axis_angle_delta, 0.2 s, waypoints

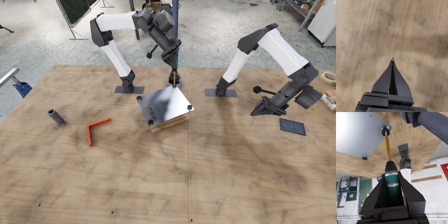R 106 6 237, 11 67 -73, -99 16 0, 33. L 322 393 122, 22 -42 -88, -97 1 -25, 2. Camera 806 51 719, -62 -8 -78, -8 100 -4

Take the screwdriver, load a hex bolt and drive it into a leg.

right position: 0.1 -0.1 -0.1; rotation: -0.46 0.16 -0.87 0.4; gripper: 2.3
left position: 1.1 -8.6 2.2; rotation: -0.96 -0.01 -0.27 10.3; gripper: 0.0
